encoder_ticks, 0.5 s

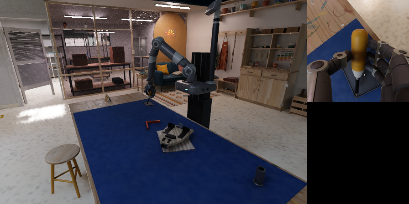R joints 47 45 -17 122 -114 20 -95, 194 -532 104, -23 -53 -82, -77 61 -17, 28, tips 0 -24 174, 30 27 178, 0 27 178, -30 28 178. Torso joints 820. Base. Camera 1134 1188 690, -47 -82 -33, -86 50 -2
2586,2559,1853,3432,755,2280,971,28,0,-24,174,30,27,178,0,27,178,-30,28,178,820,0,0,2048

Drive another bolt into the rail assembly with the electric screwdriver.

2614,2531,1893,3399,1192,2398,624,14,0,0,163,30,13,174,0,14,174,-30,13,173,820,0,0,2048
